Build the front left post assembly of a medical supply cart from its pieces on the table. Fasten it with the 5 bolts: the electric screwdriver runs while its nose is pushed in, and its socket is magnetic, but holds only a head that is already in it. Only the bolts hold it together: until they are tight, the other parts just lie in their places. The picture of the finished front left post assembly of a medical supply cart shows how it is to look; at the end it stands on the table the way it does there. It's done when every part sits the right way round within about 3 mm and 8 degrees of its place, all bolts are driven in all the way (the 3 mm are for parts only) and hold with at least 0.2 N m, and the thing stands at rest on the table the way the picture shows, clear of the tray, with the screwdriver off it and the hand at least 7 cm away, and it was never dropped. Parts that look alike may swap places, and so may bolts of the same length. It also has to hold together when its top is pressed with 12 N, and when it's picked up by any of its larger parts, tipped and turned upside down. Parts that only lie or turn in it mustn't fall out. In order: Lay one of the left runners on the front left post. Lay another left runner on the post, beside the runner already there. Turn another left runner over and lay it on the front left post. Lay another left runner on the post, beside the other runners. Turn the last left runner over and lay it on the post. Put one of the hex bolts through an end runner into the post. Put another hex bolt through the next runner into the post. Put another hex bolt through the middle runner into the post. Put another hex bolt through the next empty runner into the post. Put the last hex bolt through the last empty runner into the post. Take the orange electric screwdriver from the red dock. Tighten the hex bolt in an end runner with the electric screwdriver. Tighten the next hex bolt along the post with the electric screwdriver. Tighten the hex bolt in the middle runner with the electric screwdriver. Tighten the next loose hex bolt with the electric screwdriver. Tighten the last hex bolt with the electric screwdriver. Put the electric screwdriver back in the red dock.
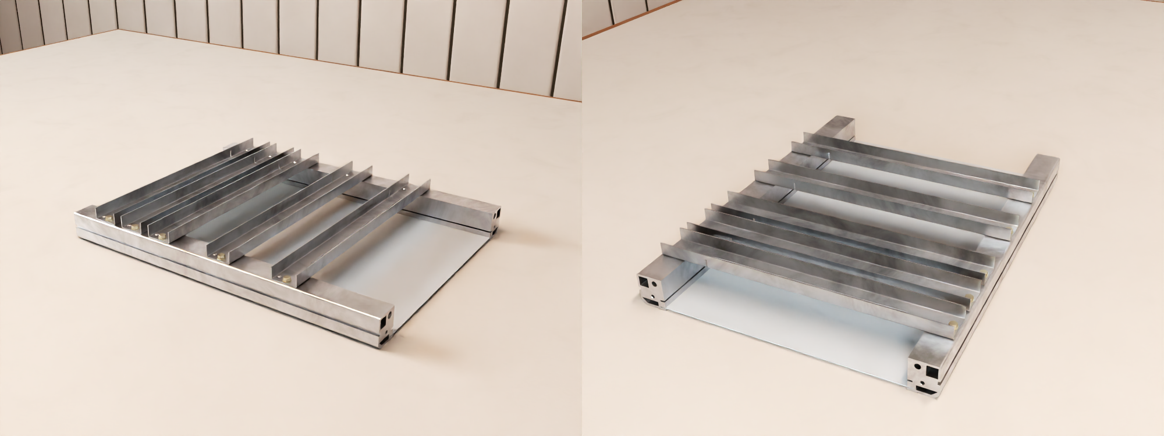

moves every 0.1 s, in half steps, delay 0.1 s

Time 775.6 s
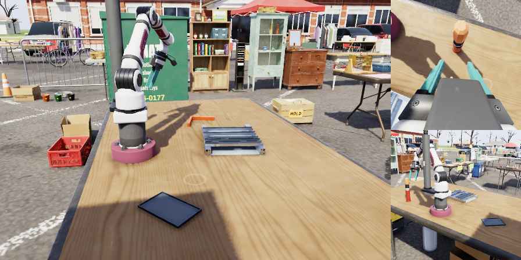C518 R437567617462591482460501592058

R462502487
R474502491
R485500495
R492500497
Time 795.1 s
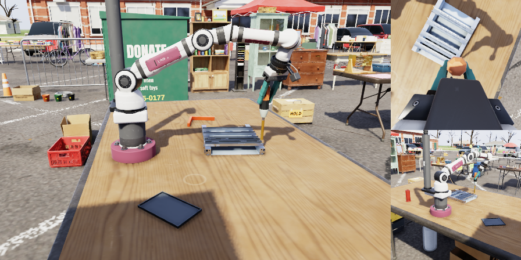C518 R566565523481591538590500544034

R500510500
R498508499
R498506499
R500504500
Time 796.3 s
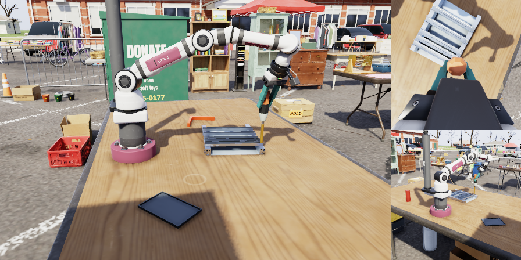C518 R566568523481591538590500544034

hold
hold
R501498498
hold
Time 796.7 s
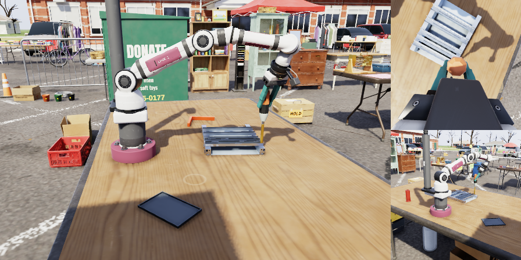C518 R566568523481591538590500544034

R501496498
R501496498
R501498498
hold
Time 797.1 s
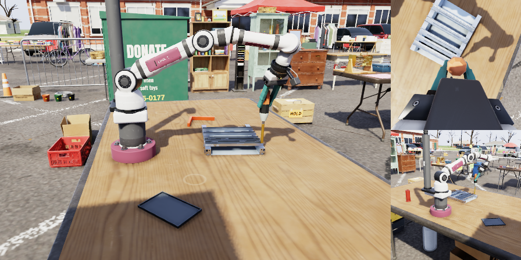C518 R566568522481591538590500544034

R501498498
hold
R501498498
hold
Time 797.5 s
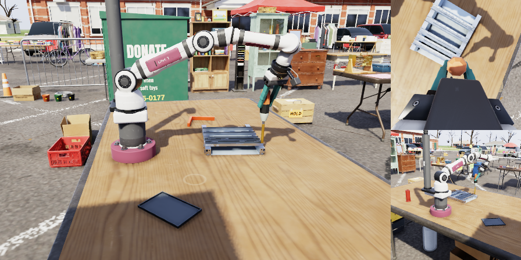C518 R566568522481591538590500544034

hold
R499500502
hold
hold
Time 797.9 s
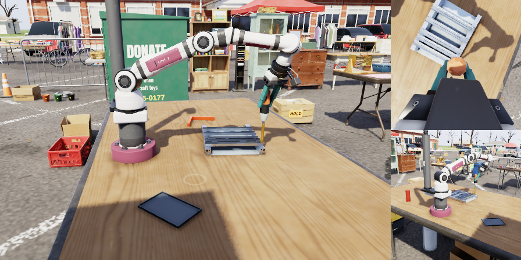C518 R566568522481591538590501544034

R500500500
hold
R498500499
hold
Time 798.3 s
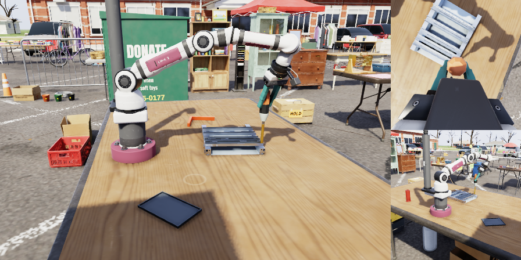C518 R566568522481591538590500544034

hold
R501500498
hold
hold
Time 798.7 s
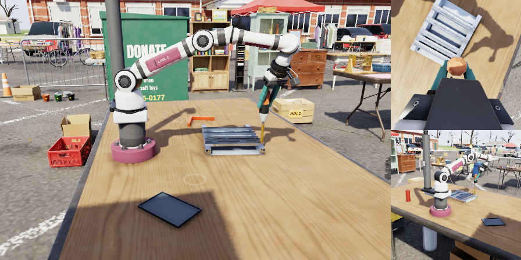C518 R566568522481590538590500544034

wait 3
R500502500
R500506500
R500508500
R500508500
